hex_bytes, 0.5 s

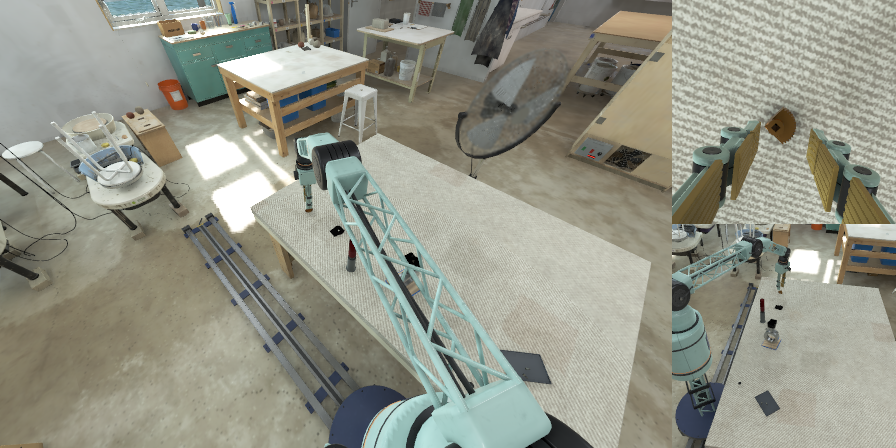R -157 928 941, -4 100 -3, 26 -2 -97, 52. Base. Head 12 50. Camera 1014, 0 77 64, 100 0 0

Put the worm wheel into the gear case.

8488097B88A94DBAECBA3800800800800800
